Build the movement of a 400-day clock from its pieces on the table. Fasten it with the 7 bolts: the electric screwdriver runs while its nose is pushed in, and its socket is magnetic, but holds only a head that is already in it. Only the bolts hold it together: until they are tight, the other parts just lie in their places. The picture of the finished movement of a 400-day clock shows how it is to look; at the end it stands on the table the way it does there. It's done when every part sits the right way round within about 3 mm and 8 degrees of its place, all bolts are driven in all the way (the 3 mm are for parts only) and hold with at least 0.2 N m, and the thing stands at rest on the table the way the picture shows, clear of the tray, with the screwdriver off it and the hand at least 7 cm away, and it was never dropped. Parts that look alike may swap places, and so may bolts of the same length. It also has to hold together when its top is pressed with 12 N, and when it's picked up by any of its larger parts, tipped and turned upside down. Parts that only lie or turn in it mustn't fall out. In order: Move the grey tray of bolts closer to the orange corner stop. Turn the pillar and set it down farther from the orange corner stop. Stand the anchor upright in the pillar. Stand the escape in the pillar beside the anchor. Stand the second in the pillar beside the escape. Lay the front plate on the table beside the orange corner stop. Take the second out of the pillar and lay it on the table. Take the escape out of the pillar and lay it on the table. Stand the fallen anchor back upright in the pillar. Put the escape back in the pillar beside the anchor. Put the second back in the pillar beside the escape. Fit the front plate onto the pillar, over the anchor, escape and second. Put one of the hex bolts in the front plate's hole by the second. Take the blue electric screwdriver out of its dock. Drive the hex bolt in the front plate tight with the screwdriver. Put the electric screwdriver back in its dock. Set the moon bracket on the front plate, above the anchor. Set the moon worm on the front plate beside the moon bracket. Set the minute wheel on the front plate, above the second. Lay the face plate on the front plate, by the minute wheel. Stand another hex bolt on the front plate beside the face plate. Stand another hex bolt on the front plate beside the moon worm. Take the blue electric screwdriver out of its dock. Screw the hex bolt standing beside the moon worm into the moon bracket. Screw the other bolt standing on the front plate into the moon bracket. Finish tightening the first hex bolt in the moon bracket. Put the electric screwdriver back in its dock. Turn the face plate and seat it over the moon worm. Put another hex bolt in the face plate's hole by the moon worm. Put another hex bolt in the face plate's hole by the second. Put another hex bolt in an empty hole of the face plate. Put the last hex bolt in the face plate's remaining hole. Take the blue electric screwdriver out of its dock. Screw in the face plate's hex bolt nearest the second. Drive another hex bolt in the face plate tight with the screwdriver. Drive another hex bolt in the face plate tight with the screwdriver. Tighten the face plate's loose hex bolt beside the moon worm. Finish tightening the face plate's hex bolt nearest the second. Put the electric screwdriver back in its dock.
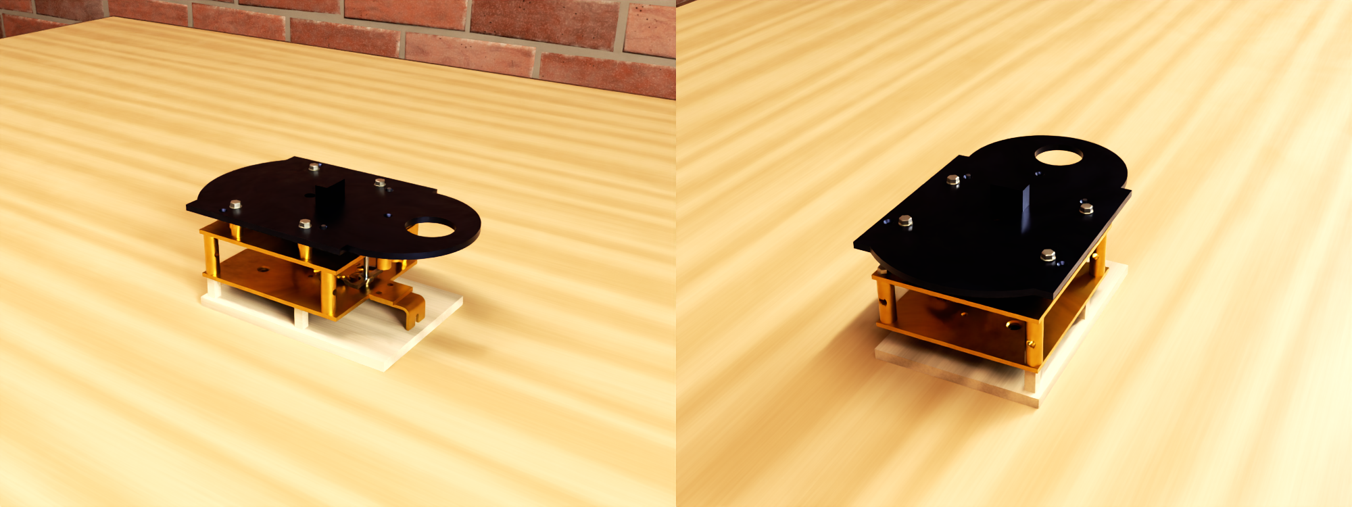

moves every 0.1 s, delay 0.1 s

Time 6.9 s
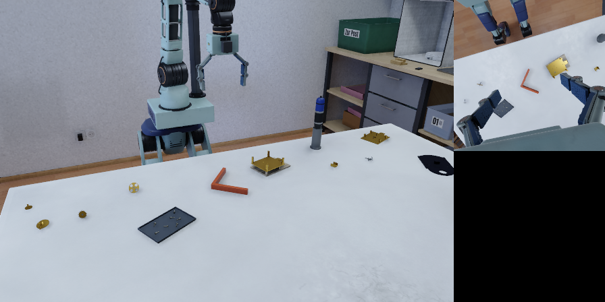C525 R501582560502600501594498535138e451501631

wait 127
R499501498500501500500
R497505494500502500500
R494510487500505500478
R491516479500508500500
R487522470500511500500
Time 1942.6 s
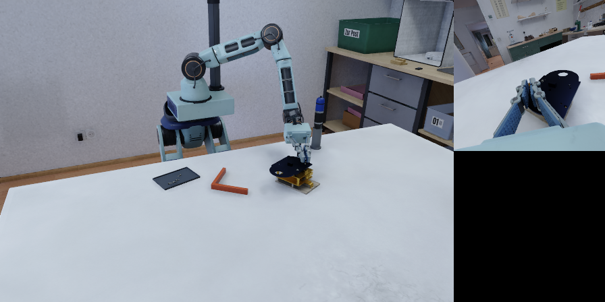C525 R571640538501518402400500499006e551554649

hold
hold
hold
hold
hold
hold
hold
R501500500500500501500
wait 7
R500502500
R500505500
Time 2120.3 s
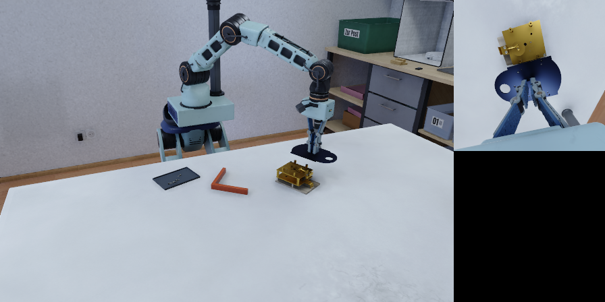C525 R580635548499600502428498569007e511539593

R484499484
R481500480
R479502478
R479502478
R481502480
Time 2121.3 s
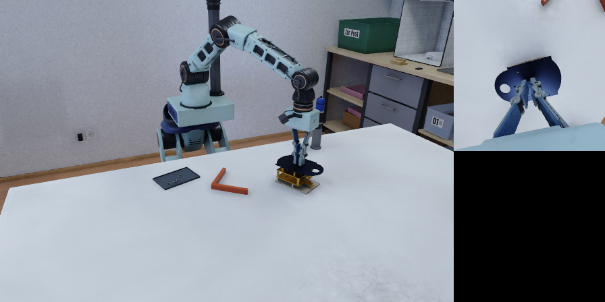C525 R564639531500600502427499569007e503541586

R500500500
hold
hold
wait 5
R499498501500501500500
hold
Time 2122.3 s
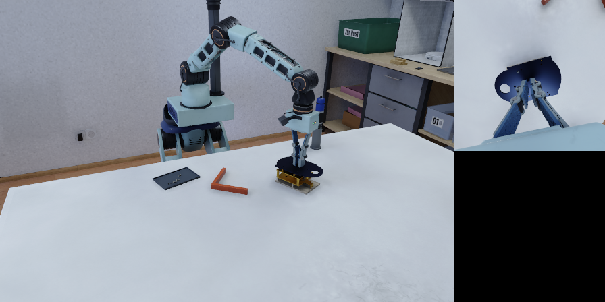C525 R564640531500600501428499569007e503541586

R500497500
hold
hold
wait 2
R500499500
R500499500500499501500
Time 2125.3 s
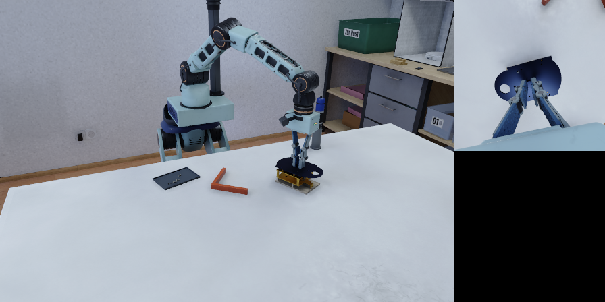C525 R564641531499600501428498569011e504542586

hold
hold
R500499500
R500498500
R500496500
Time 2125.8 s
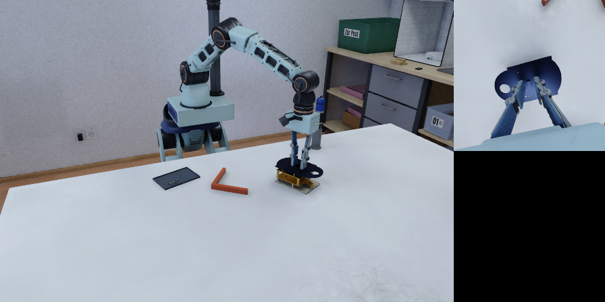C525 R564641531498600501428498569024e504542586

R500496500
R500496500
hold
R500499500
hold
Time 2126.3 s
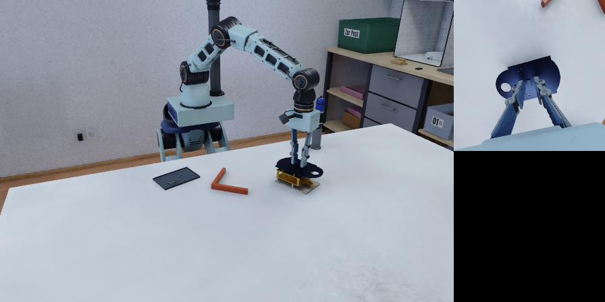C525 R564639531499600501428498569024e504541586

hold
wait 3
R500495500
R500487500e500489501
R500481500e500481500
R500482500e500480499
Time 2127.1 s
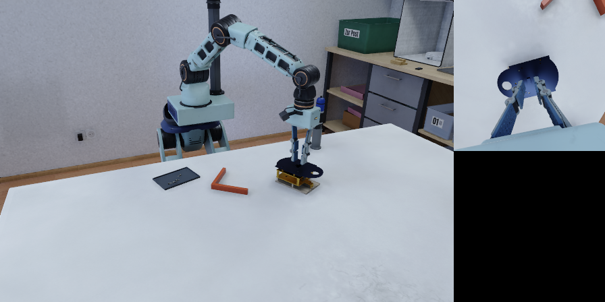C525 R564635531499600501428498569024e504539586

R500489500
R500496500
hold
hold
hold
hold
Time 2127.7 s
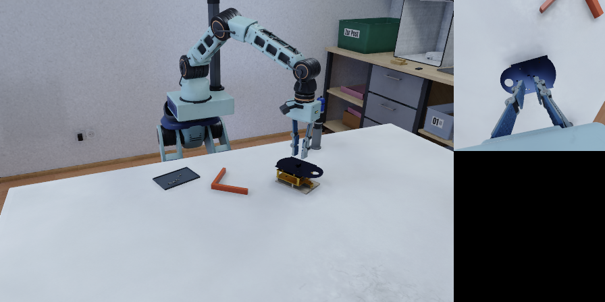C525 R564631531499600501428498569024e504534586

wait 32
R497500500
R492499500
R484498500500500500505
R474498499
R465498499499500499500
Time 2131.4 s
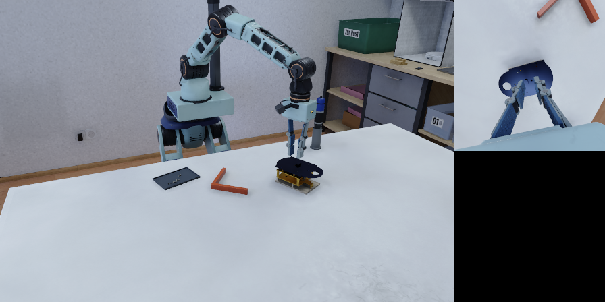C525 R561630531498600501428498569024e501532587

R456498498
R452499499499500500500
R451500499
R450501499499501500500
R449502498499501500500
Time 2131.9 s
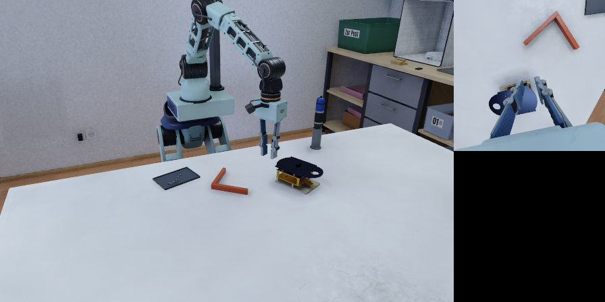C525 R538630530500600499428500569029e487521590

R451503499499500500500
R451504499
R451505499499500501500
R450505498499501501500
R450505497499501500500
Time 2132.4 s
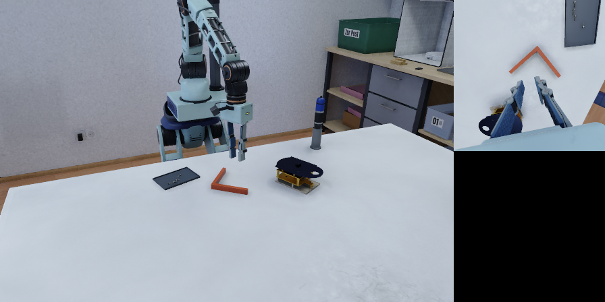C525 R510632529500600497428502569029e473514595

R451507498499500500500
R449508499
R450508499499500500500
R451509499
R451510499498501501500
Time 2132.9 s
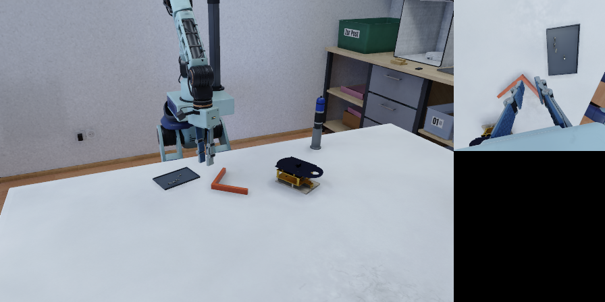C525 R483636529501600495428504570029e460512597

R452511499
R452511498499500500500
R455513498499500500500
R460515499
R470517500499500500500
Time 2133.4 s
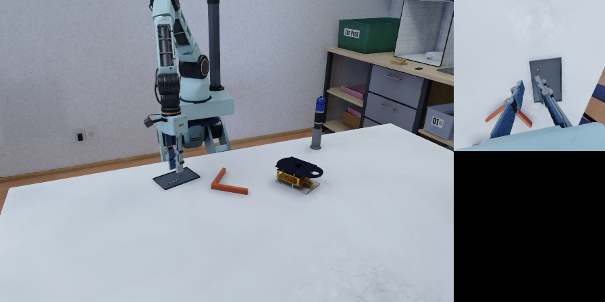C525 R455643528500600492429506570029e448514598

R481517499
R490515500
R496511500
R499506500
hold
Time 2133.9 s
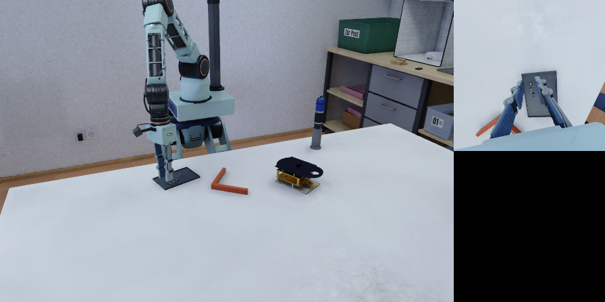C525 R447650528501600492429506570029e443518595

hold
R500500500
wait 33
R500501500500500500483
R501502500
R501504500500500501500
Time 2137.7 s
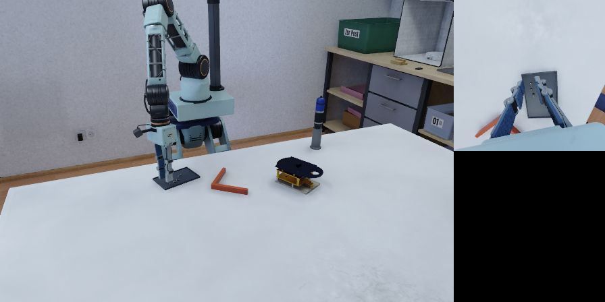C525 R447651527500600491429506570023e443518594

R501507500501500502500
R501510500
R500510500501500501500
R500509500
R501506500
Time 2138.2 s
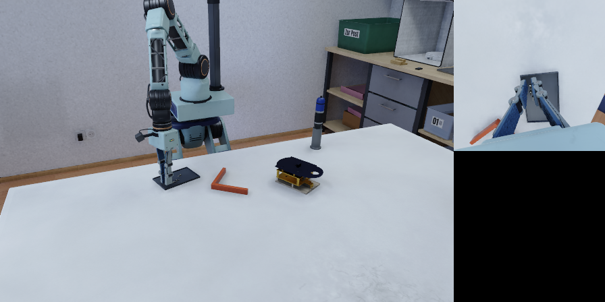C525 R448655527498600493429504570012e444521591

R500504500
hold
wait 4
R500501500
R500503500
R500504500
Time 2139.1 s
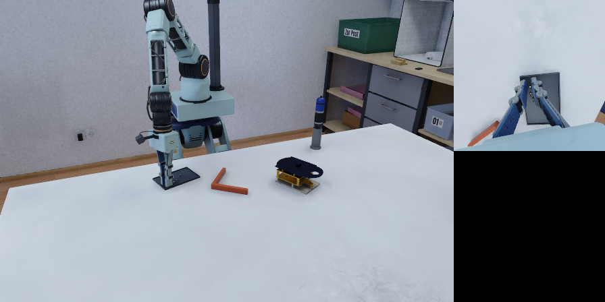C525 R448657527498600493429504570012e444522590

R500500500
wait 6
R500501500
hold
hold
hold
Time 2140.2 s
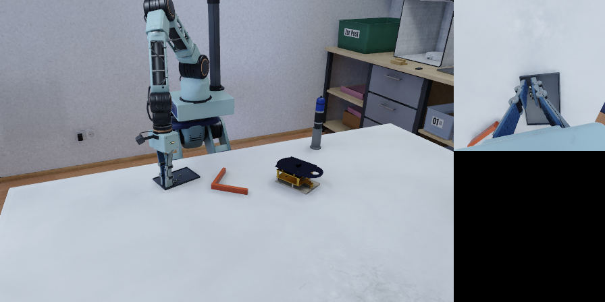C525 R448657527498600493429504570012e444522590

hold
hold
hold
R500501500500500500488
hold
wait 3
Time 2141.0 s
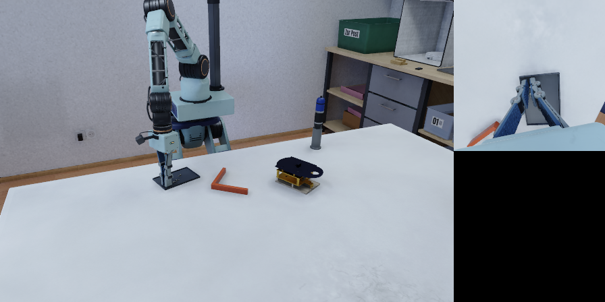C525 R448657528498600493429504570006e444522590

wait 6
R501500501
R504498504502499502500
R509494508504498504500
R516489515506495508500
R522485521509493513500
R526480525509491519500
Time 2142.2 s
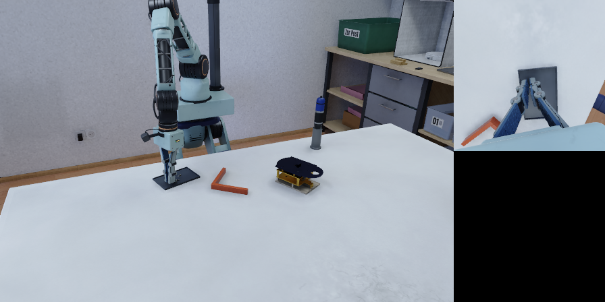C525 R452655531493600498426496567006e450520590

R527477522507489524500
R526475514502487528500
R525476504497487529500
R527475494490486527500
R530476485485484524500
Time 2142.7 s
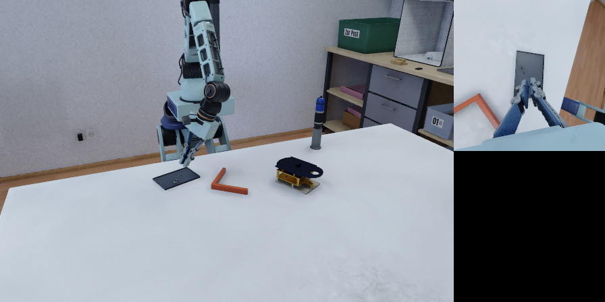C525 R465644540456590501424462552006e479515594

R535478480481484519500
R539482478480484514500
R542485480481484509500
R545487482481484506500
R546490485482485503500
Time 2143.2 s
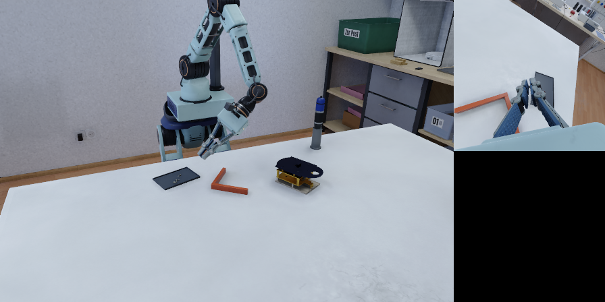C525 R483632532433563461427450546006e502518602

R548492487483485501500
R548494491485485499500
R549495494486485497500
R549496497487486496500
R550497499487486495500e517510507
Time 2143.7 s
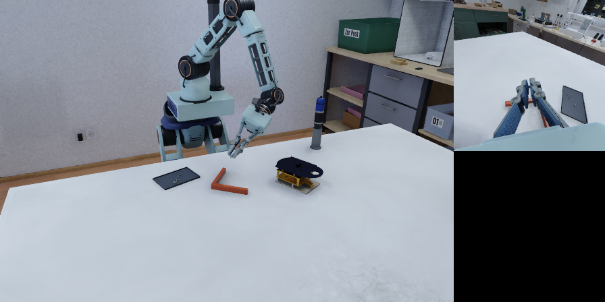C525 R511627525449542425415462537006e516522608

R551498503488485494500
R548500506490486494500
R549501510491485493500
R549502512491485492500
R546503514492486492500
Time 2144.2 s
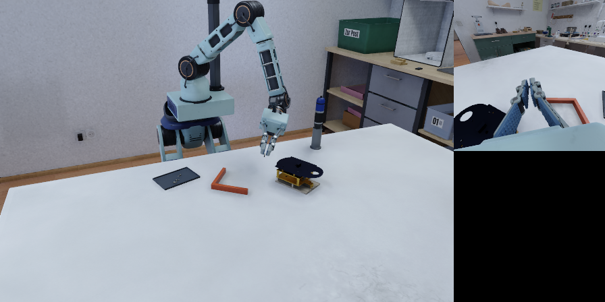C525 R538626528476528407404479519006e525528613

R547506516493486492500
R546507518494486492500
R543508519495486492500
R535512517496488493500
R528516514497491495500
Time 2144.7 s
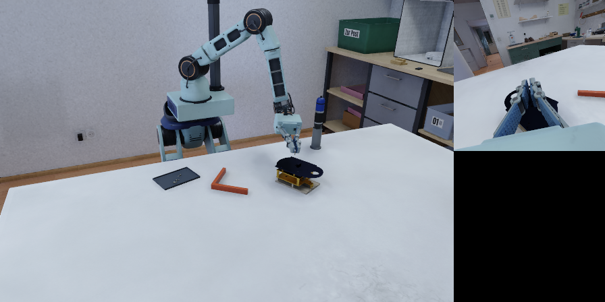C525 R563630537504517402400495495006e534535618

R518517508498495497500
R509516504499497498500
R504512502499498499500
R501508500
R499504500
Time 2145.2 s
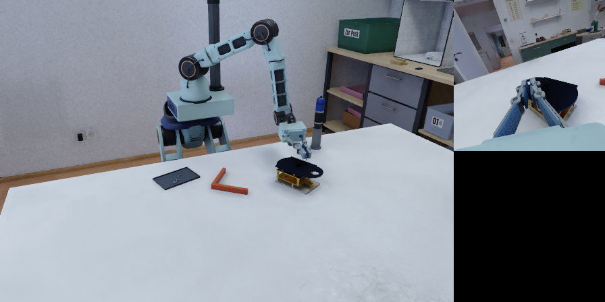C525 R572638541515513402401500485006e540545618

hold
R500500500
hold
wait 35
R501502500
R501503500
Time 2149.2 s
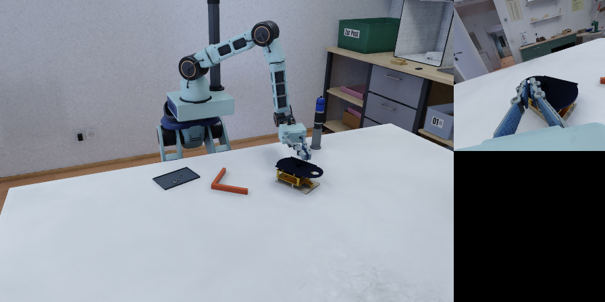C525 R571639541515513402401500485006e541546618

R502503501
hold
hold
hold
hold
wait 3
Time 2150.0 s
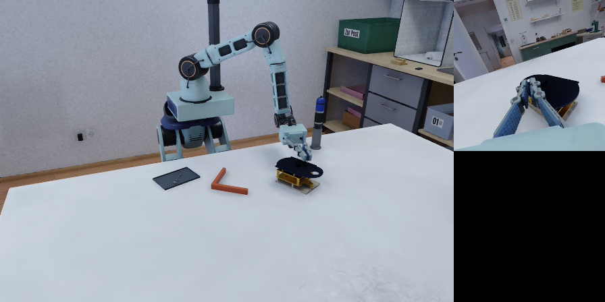C525 R572640541515513402401500485006e541547618

hold
hold
R500502500
R500505500
R500506500e498505497
R500505500
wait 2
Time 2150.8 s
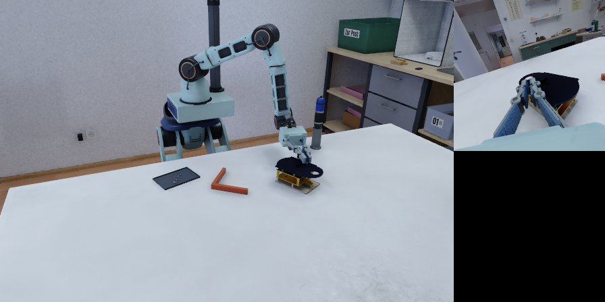C525 R572642541515513402401500485006e541549617

hold
hold
hold
R500500500500500501514
R500500500500500501505
hold
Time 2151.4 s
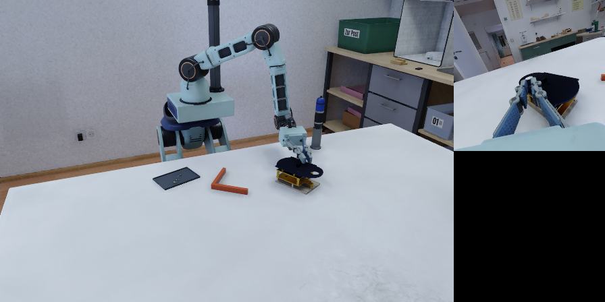C525 R572642541514513402401499485017e541549617

hold
hold
hold
R500500500500500500503
hold
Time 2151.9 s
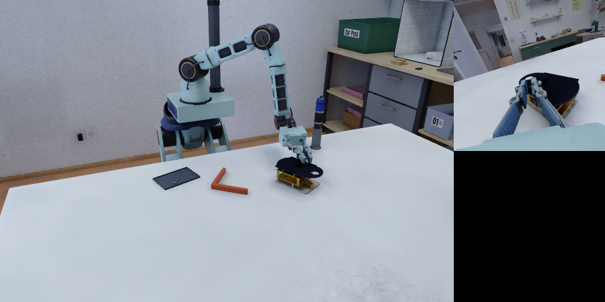C525 R572642541514513402401499485011e541549617

hold
R500499501
R500498503
R499495506
R499493508
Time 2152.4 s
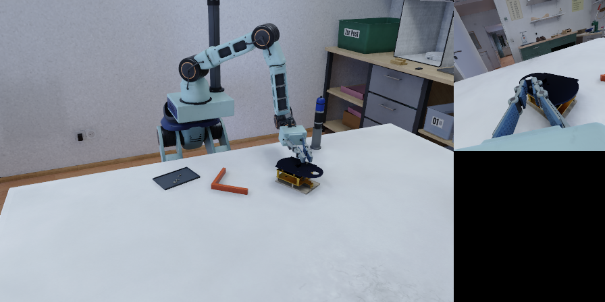C525 R572642542514513402401499485014e541549618

R499491509
R498492510
R498493509
R499495506
hold
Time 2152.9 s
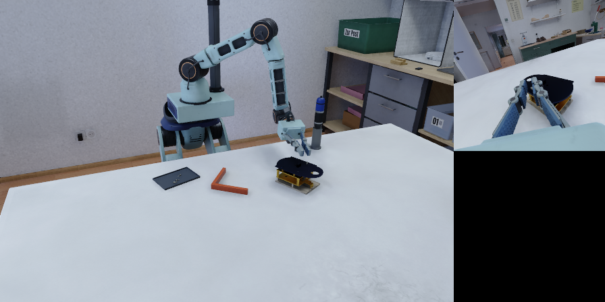C525 R571637547515513402401499485014e540544620

R500499501
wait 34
R499500499
R495499497501501500500
R489498494501503501500
R481496489502507503500
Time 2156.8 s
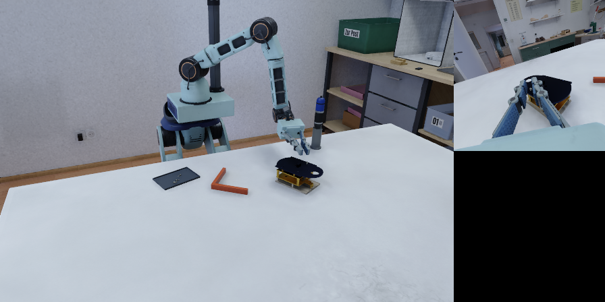C525 R570637546513514402401499486014e539543621

R472495485503510505516
R463494481504512506500
R459494479504514506500
R456494479505515506500
R456495482506515506500
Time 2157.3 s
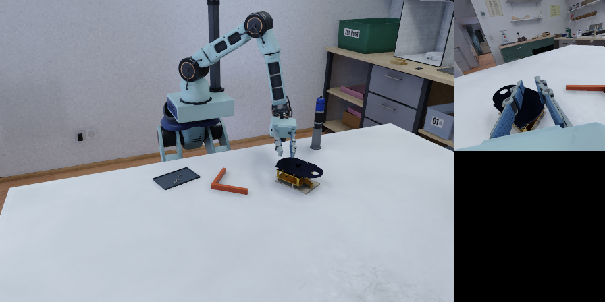C525 R554634538494519402401491505030e534538617

R454496484506515506500
R452496486507516506500
R451498489508516505500
R452499492508516504500
R452500496509516504500e480491486
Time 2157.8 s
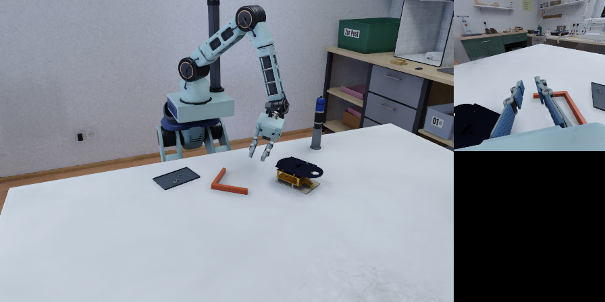C525 R529632530464529411407478530030e526531611

R452500498510516503500
R450502501512516502500
R452503504512516501500
R451505508513517500500
R452506510514517498500
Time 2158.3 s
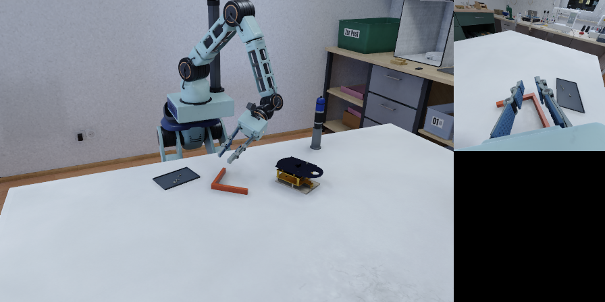C525 R503632529439542433421466550030e515526605

R454507513515518496500
R455508516516518494500
R458510518517518491500
R461511519516519487500
R466512517515519483500
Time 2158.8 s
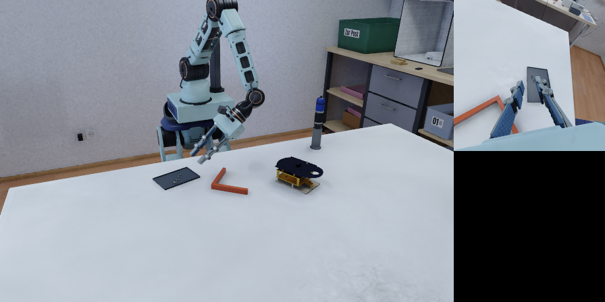C525 R476637537429566475437455563030e499521598

R471512515514519480500
R476511510510518477500
R479510502506517473500
R480508492500516471500
R480506482495515472500
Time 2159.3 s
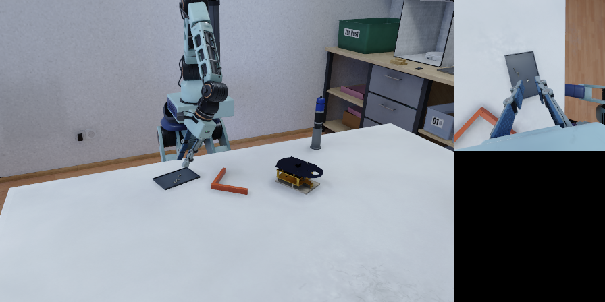C525 R462643542462592509443469576030e475517595

R480506477492513476500
R481509477491511481500
R485512482492508487500
R490513488494505492500
R496511494
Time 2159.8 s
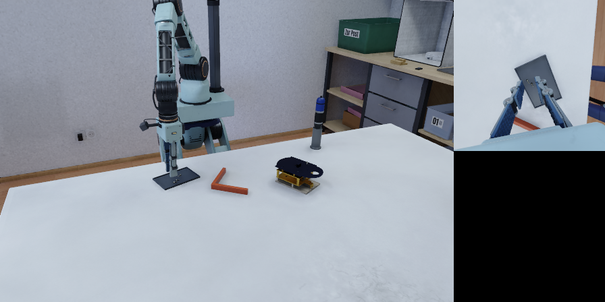C525 R452648532498600500454499589030e452517595

R499508498
R500505500
hold
hold
hold
hold
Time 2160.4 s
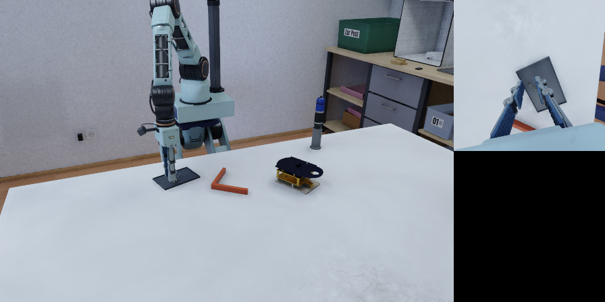C525 R451651531499600498455501589030e449519593

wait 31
R500500500500500500482
R500501500499499499500
R500503500499497499500
R500505499499495499500
R501508499498493498500
R501509500498494498500
